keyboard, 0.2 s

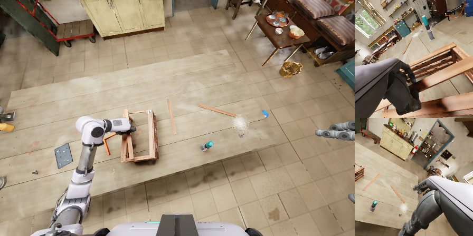R 313 240 2, 0 100 1, 0 -1 100, 96, tips 15 -12 123, 26 105 124, 5 106 125, -16 106 122, -40 102 103. L -287 685 176, -2 100 -3, -92 -3 -40, 10, tips 16 -27 109, 22 -60 110, 5 -45 63, -12 -43 56, -28 -40 51. Base. Head 0 69. Camera 869, 0 93 36, 100 0 0

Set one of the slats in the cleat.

L> d3 f14 w1 e4 x10
